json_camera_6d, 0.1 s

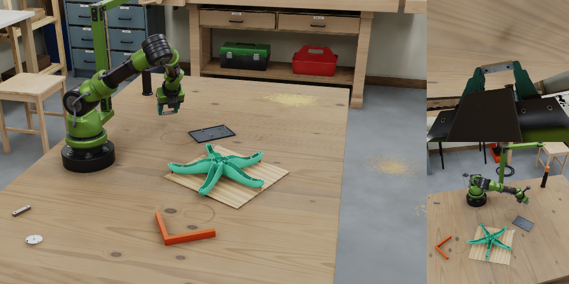R -173 -123 2001, -17 50 85, -95 14 -27, 51. Camera 809, -1 -90 -44
{"arm": {"position": [-0.173, -0.123, 2.001], "rotation": [0.258, 0.855, -0.449, -0.951, 0.142, -0.274], "gripper": 0.051}}

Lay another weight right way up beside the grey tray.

{"arm": {"position": [-0.142, -0.117, 1.987], "rotation": [0.218, 0.921, -0.324, -0.956, 0.136, -0.258], "gripper": 0.045}}
